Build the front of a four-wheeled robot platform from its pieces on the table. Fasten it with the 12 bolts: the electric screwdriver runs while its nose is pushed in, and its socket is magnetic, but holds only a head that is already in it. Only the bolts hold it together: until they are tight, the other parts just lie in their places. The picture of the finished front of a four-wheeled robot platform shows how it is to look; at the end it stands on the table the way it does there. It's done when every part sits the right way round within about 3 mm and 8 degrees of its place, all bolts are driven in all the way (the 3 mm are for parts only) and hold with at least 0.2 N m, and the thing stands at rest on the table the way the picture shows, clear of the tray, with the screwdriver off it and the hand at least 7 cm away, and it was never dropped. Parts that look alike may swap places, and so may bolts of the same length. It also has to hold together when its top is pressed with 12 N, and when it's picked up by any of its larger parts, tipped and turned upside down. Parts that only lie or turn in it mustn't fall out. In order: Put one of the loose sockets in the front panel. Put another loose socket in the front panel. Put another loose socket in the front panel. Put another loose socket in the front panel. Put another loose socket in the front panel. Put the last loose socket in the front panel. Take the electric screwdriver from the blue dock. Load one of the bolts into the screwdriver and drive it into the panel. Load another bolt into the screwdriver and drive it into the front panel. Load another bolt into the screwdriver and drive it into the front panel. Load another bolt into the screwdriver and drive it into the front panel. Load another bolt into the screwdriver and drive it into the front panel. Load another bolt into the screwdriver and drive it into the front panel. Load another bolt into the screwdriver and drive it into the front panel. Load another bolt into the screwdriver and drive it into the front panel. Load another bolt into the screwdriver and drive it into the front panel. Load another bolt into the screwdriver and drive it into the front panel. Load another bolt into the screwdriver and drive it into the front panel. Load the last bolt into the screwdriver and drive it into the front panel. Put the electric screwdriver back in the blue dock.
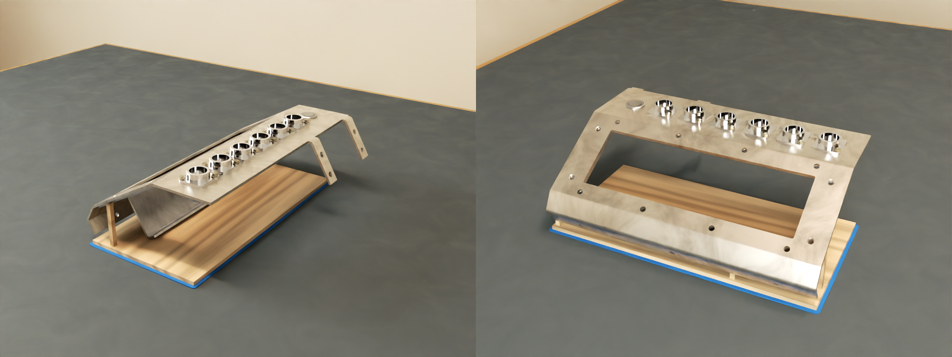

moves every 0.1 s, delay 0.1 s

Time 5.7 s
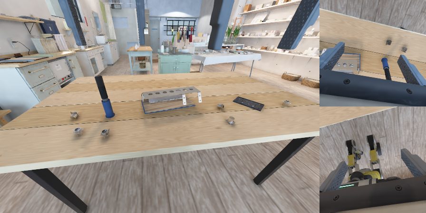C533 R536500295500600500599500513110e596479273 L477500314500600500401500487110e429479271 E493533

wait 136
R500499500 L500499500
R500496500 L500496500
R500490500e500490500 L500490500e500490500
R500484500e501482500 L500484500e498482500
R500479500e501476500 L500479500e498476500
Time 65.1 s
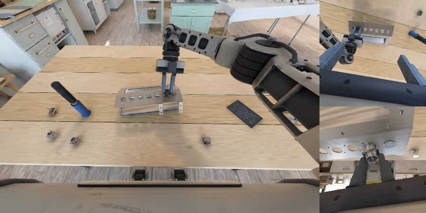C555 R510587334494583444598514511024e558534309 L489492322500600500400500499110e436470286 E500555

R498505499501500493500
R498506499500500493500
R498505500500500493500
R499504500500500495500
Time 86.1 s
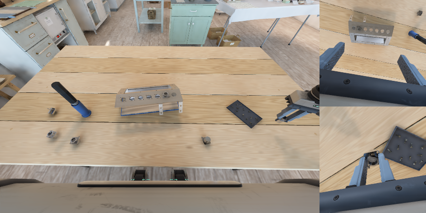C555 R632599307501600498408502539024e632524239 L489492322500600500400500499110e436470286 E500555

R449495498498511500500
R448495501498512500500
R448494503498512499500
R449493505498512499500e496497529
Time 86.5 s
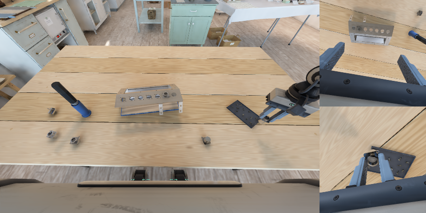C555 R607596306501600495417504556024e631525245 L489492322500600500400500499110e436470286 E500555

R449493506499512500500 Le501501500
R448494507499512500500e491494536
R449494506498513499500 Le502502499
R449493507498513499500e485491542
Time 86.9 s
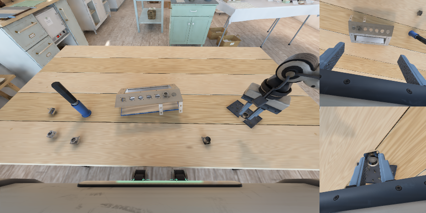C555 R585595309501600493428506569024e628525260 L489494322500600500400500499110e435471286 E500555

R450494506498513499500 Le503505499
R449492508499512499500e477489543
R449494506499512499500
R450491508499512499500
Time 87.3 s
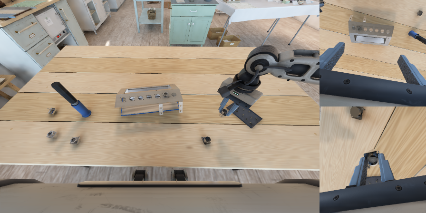C555 R566591311502600490441509580024e621522274 L489492322500600500400500500110e436470286 E500555

R451494505498512499500
R451493507499512499500e465495536
R450493507499512498500 Le502502499
R450494509499511499500e459496531
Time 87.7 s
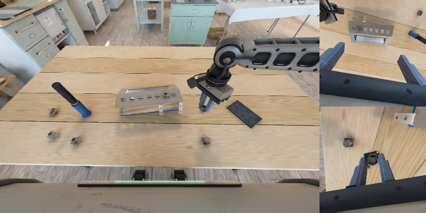C555 R545589314502599488456512589024e607521290 L489494322500600500400500500110e435471286 E500555

R452495511499510499500 Le504505499
R452493517500510499500e455495524
R453495519499510498500
R455492525499510499500
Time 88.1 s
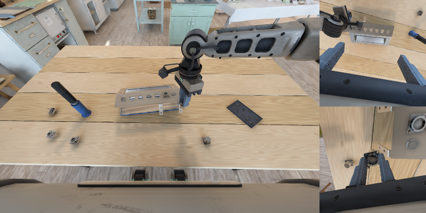C555 R524585319503599486471514595024e589518303 L489492322500600500400500500110e436470286 E500555

R458492528499509499500
R463493528500507499500
R467495525500505499500
R478502517500504500500
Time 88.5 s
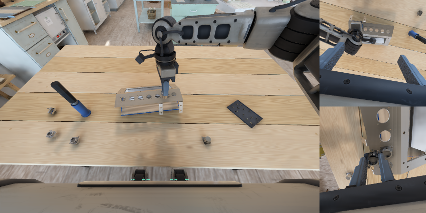C555 R505582330503599484484516597024e568518309 L489492322500600500400500500110e436470286 E500555

R489511509
R498512503
hold
R500500500
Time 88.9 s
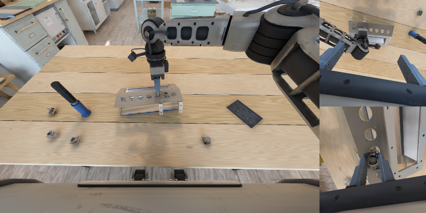C555 R499585334503599484487517598024e560520309 L489492322500600500400500499110e436470286 E500555

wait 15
R500500500
hold
hold
hold
hold
hold
hold
hold
hold
hold
hold
hold
hold
hold
hold
R500501500
R500503500
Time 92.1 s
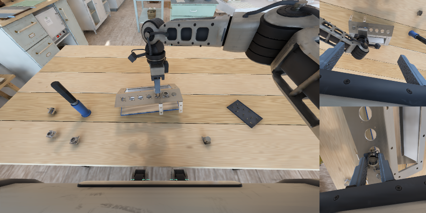C555 R499585334503599484487516598024e560520309 L489492322500600500400500499110e436470286 E500555

R500505501
R500506501
R500506500
R500504500
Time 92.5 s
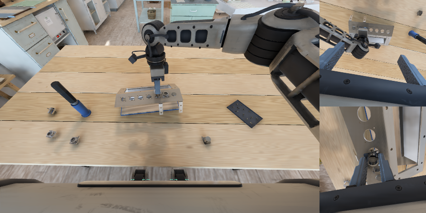C555 R499587335503599484487516598024e560521309 L489492322500600500400500499110e436470286 E500555

R500502501
R500501502
R500501502501500500500
R500501502503500500500
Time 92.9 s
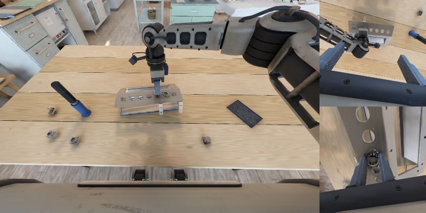C555 R499588335503599484487517598024e560522310 L489492322500600500400500499110e436470286 E500555

R501502500505500500500
R501502500507500501500
R501503499507500501500
R501503499507500500500
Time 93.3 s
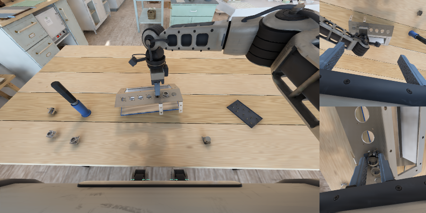C555 R499589335501600491487509599024e563521309 L489492322500600500400500499110e436470286 E500555

R501504499507500500500
R501504499506500501500
R501505499504500501500
R501506499
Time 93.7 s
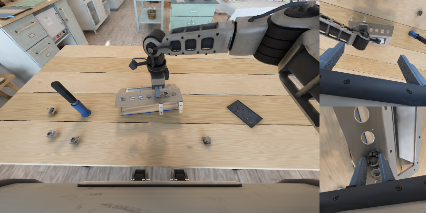C555 R499590334500600500487500599024e565520309 L489492322500600500400500499110e436470286 E500555

R501506499
R501505500
R501504500
hold
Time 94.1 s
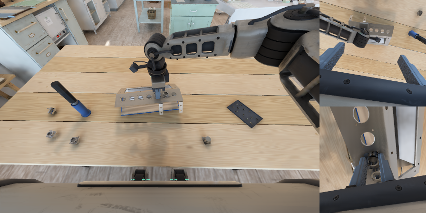C555 R499593334500600502487498599024e565521309 L489492322500600500400500499110e436470286 E500555

hold
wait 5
R501500500500500499514
R500500500500500499504
hold
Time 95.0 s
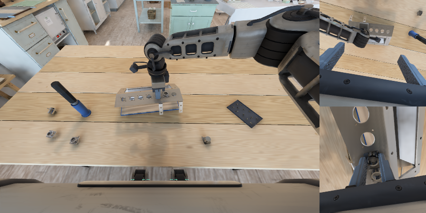C555 R499593334501600501487499599038e565521309 L489492322500600500400500499110e436470286 E500555

hold
hold
hold
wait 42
R501495499
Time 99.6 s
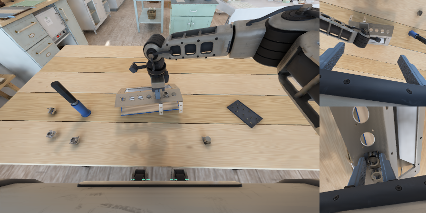C555 R499593334501600501487499599028e564521309 L489492322500600500400500499110e436470286 E500555

R502486498
R505480496499495500528
R510483493496485500500
R515488491494476501500
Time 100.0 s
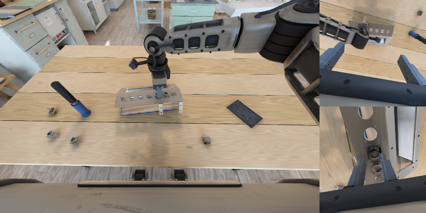C555 R500587333501600500481500598045e566518309 L489492322500600500400500499110e436470286 E500555

R518492488493471502500
R518494487493469502500
R518496487493469503500
R517497488493469504500
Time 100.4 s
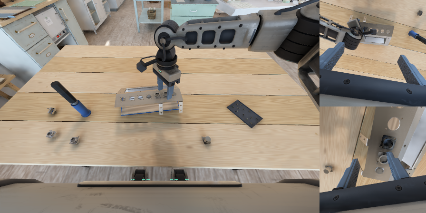C555 R509584327500599489437508577056e575518307 L489492322500600500400500499110e436470286 E500555

R516498489493468505500
R516499489493468505500
R516499489493469506500
R515499489493469507500
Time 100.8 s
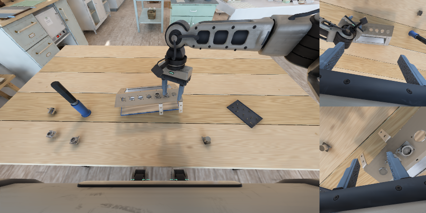C555 R516583322499598479409508540056e582521305 L489492322500600500400500499110e436470286 E500555

R514500489493469508500
R514500489493469508500
R514499490493470509500
R514499490493470510500
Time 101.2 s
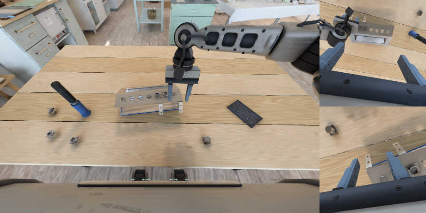C555 R521583318500595470400500500056e586523304 L489492322500600500400500499110e436470286 E500555

R514499491493470511500e510504495
R514499492494471512500 Le500499500
R514500491493471513500
R514501490493471514500e510507495
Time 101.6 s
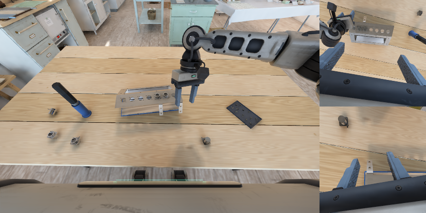C555 R527583315499592461411481459056e590526302 L489492322500600500400500499110e435470286 E500555

R513498490494471514500 Le501499500
R513498489494472515500
R512499490493472516500
R513502491493472516500
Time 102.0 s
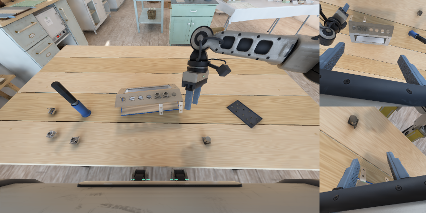C555 R533582310498587451442459430056e595528300 L489492322500600500400500500110e436470286 E500555

R513501491493473517500
R512501491493474517500
R511502492494474518500e506506496
R511503493494474519500e506501496 Le500500500
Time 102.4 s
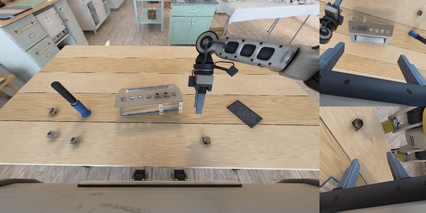C555 R538582306498581442485442420056e598532297 L489492322500600500400500499110e436470286 E500555

R512504493493475520500
R511505492493476520500e504499497
R510507492494476521500
R510507493494476522500e504504497
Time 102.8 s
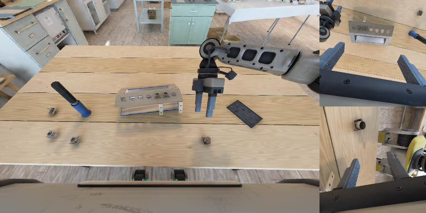C555 R543584303498575433532437429056e600533296 L489492322500600500400500499110e436470286 E500555

R510510492494477522500e502503498
R509511493494478523500
R509512493494478524500e501508497
R510515493493479524500e500505499
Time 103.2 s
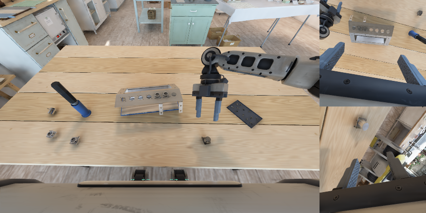C555 R548590299498567425576453456056e601536294 L489492322500600500400500500110e436470286 E500555

R509515494494480524500
R509516493494480525500e499508499
R510517492494481525500e499506500
R510518493495484523500
